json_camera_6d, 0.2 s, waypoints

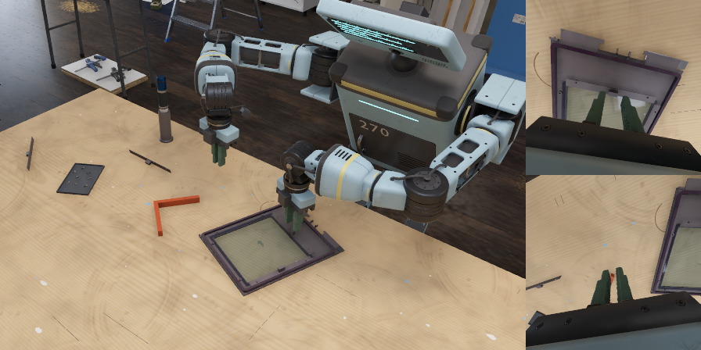R -125 -43 1499, -5 80 60, 73 44 -52, 12. L 81 128 1416, -4 81 58, 53 51 -68, 29. Base. Camera 989, 4 -80 -59
{"right": {"position": [-0.125, -0.043, 1.499], "rotation": [0.680, -0.414, 0.605, 0.732, 0.441, -0.520], "gripper": 0.012}, "left": {"position": [0.081, 0.128, 1.416], "rotation": [0.847, -0.285, 0.449, 0.530, 0.510, -0.677], "gripper": 0.029}, "base": [0.000, 0.000, 0.000]}

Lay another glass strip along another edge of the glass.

{"right": {"position": [-0.158, -0.048, 1.517], "rotation": [0.822, -0.312, 0.476, 0.565, 0.545, -0.619], "gripper": 0.012}, "left": {"position": [0.082, 0.113, 1.405], "rotation": [0.846, -0.287, 0.448, 0.531, 0.509, -0.677], "gripper": 0.029}, "base": [0.000, 0.000, 0.000]}
